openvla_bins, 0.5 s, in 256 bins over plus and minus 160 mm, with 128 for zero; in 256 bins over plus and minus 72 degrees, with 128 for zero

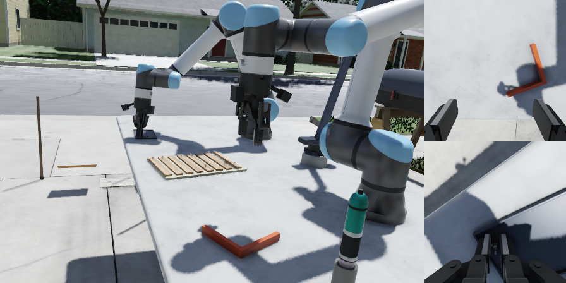R -325 -46 1639, -11 99 11, 24 -8 97, 11. L 91 -16 888, -7 96 26, 31 27 -91, 85. Camera 443, 7 -96 -26

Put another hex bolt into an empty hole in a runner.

129 123 127 128 128 128 0 128 128 128 128 128 128 255
